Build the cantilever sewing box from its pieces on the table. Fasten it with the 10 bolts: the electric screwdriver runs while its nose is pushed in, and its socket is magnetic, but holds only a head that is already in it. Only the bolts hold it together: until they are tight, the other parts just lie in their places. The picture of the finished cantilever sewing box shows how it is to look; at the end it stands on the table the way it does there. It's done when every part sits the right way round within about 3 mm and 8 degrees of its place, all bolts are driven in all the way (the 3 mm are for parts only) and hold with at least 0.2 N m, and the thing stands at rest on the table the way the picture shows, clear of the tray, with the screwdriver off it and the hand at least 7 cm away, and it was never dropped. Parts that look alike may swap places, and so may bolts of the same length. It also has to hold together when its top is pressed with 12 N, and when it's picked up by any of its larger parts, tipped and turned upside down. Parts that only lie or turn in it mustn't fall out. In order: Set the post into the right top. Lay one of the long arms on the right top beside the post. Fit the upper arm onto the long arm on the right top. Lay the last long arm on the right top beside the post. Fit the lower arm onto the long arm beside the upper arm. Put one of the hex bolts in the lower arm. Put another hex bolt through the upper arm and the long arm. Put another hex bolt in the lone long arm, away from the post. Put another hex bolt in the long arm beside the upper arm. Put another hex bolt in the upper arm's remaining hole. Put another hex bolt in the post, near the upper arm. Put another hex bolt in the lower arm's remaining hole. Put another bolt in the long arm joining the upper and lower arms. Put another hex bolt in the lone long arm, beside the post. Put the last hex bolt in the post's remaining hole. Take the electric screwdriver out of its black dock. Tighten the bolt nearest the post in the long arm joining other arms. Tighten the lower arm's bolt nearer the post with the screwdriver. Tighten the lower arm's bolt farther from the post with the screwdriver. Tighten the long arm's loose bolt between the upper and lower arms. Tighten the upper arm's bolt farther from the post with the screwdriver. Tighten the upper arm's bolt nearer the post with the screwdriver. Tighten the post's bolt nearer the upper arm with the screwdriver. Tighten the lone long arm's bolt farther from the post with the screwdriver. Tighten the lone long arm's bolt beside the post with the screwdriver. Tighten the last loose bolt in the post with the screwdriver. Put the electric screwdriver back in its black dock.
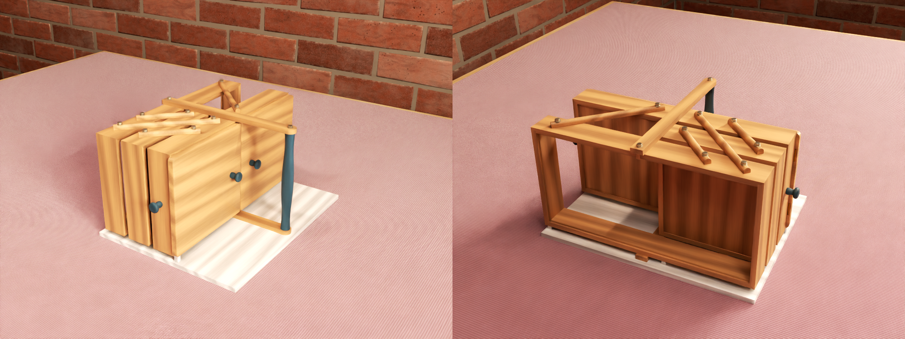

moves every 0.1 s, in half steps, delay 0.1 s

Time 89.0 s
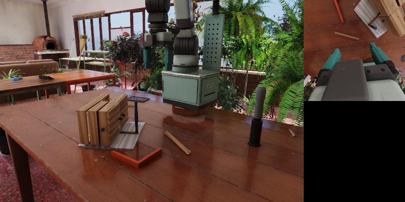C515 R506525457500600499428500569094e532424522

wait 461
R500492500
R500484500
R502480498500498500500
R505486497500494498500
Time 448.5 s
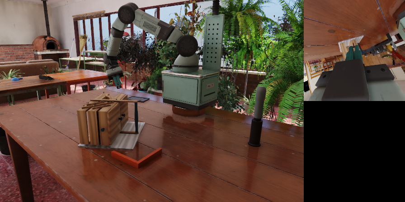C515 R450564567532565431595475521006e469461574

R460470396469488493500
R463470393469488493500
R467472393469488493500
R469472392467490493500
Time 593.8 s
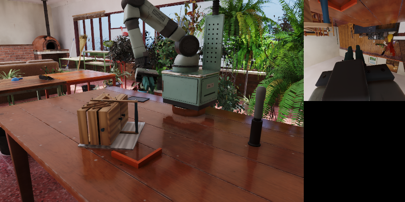C515 R500545468517536408596515524012e478448549

R554492482532476503507
R553492484532476505500
R555490487530476505506
R557490487530474505500
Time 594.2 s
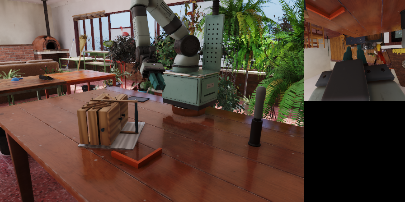C515 R510543465530555422590510542019e490436544

R557490485527474506508
R561490484527472508500
R563492484525472508509
R565492486525472508500
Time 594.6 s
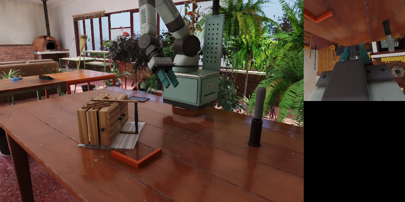C515 R522541462540570441580504560033e501430538

R569490487523470508508
R571488485523470510500
R571488485520470511507
R578488484520470511500
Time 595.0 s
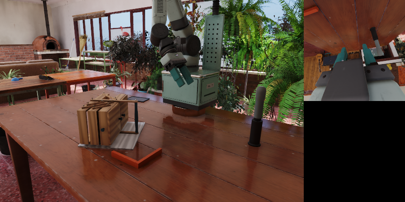C515 R536539459545581462566498575050e515426529

R584488483518468513500
R588488482518468517500
R590488484515470519500
R596486483513472520500
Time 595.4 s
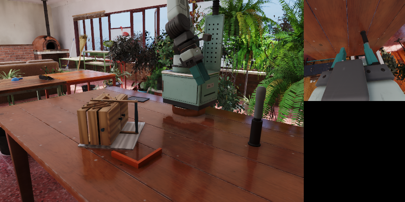C515 R553536455543589483548494587057e529425521

R598486483511476522504
R600486486508480526500
R604486486508482528500
R604486486506486527500
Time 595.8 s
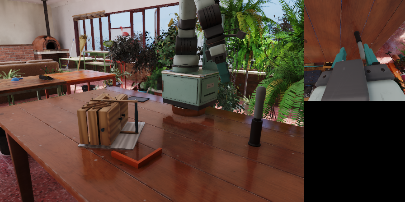C515 R573533452530595497533493594057e544425516

R599488488503492529497
R588492492500496526500
R578496494498500524500
R561504496499502520500
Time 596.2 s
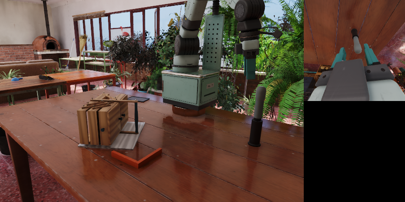C515 R593531450510599501527496596058e560428513

R545512497498502514500
R524526500
R510532502500500502500
R500530500
